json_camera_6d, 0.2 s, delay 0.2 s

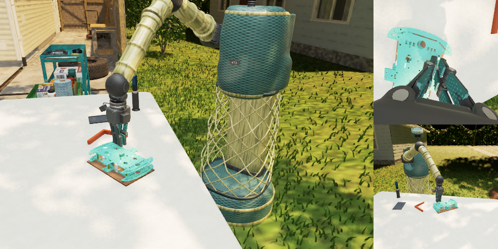R -273 64 1148, -7 90 43, 64 -29 71, 6. Base. Camera 599, 3 -92 -40
{"arm": {"position": [-0.273, 0.064, 1.148], "rotation": [-0.764, -0.322, 0.559, 0.642, -0.289, 0.710], "gripper": 0.006}, "base": [0.000, 0.000, 0.000]}

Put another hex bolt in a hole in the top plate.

{"arm": {"position": [-0.276, 0.068, 1.153], "rotation": [-0.763, -0.323, 0.560, 0.643, -0.289, 0.709], "gripper": 0.000}, "base": [0.000, 0.000, 0.000]}
